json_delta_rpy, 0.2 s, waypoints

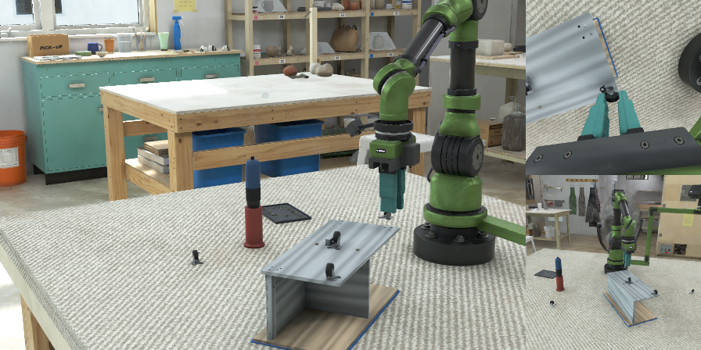R 251 103 171, -1 0 -100, -90 -44 1, 19. Camera 1087 1149 540, -46 -85 -23, -88 48 -2

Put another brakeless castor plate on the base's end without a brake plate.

{"arm": {"position": {"x": -2.2, "y": -0.2, "z": -4.0}, "rotation": {"roll": 0.0, "pitch": 0.0, "yaw": 7.0}, "grip": 0.14}}
